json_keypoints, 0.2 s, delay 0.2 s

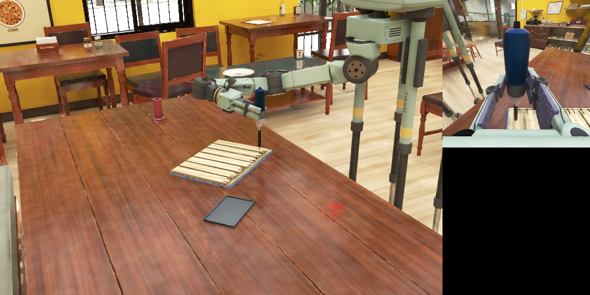R 664 -7 162, -55 80 -23, 83 56 0, 37. Base. Camera 1398 1373 690, -36 -85 -39, -91 41 -5
{"arm": {"points": [729.7, -104.0, 190.1, 640.7, -23.4, 162.3, 687.5, 8.5, 162.6]}, "base": [0.0, 0.0, 0.000]}

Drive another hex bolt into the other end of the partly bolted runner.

{"arm": {"points": [692.8, -48.6, 237.8, 618.8, 25.7, 176.1, 651.6, 48.1, 176.6]}, "base": [-0.1, 0.0, 0.000]}
